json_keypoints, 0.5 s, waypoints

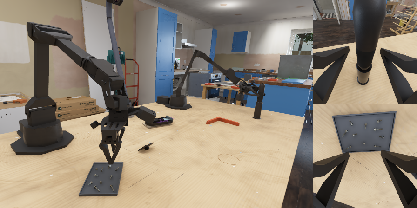R 447 -412 76, 0 -1 -100, -72 70 -1, 62. L 589 609 155, 88 -33 -33, -35 -94 0, 60. Camera 836 -689 337, -64 74 -23, 75 66 4
{"right": {"points": [446.9, -411.5, 196.2, 476.3, -440.8, 76.4, 417.7, -383.8, 76.0]}, "left": {"points": [483.5, 649.3, 195.4, 575.1, 571.7, 155.2, 603.5, 646.9, 155.3]}}

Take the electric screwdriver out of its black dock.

{"right": {"points": [446.8, -411.5, 196.3, 476.3, -440.8, 76.5, 417.7, -383.8, 76.1]}, "left": {"points": [484.8, 649.0, 195.7, 582.1, 586.7, 155.7, 598.8, 630.7, 155.5]}}
